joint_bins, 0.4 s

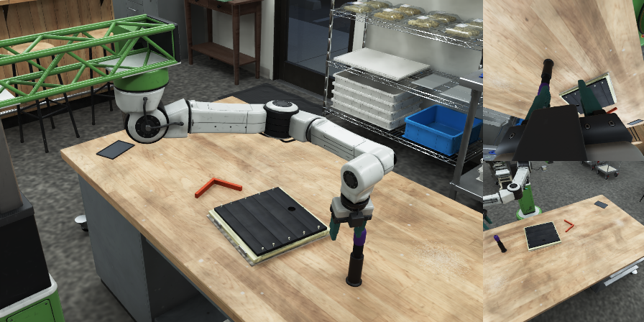R joints 23 84 87 70 -76 -104 28, 638 -460 244, 14 22 -97, -86 51 -1, 56. Torso joints 466. Base. Camera -260 -1133 1077, 55 68 -49, 77 -63 -1

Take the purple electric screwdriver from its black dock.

124 122 118 117 126 125 86 153 128 128 128 128
